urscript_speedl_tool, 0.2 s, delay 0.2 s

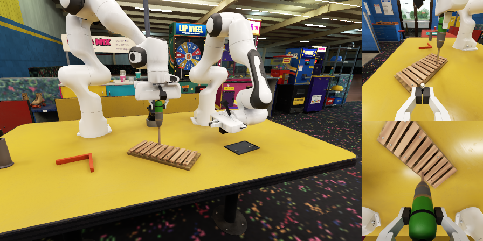R -99 184 789, -1 100 2, -95 0 -31, 36. L 145 267 781, -95 11 -29, -29 0 96, 2. Camera 401, 0 30 95, 100 -1 0

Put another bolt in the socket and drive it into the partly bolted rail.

speedl(in_tool([0.000, 0.000, 0.000, 0.00, 0.00, 0.00]), a=5) # right
rq_move(255) # right
speedl(in_tool([0.000, 0.000, 0.000, 0.00, 0.00, 0.00]), a=5) # left
rq_move(255) # left
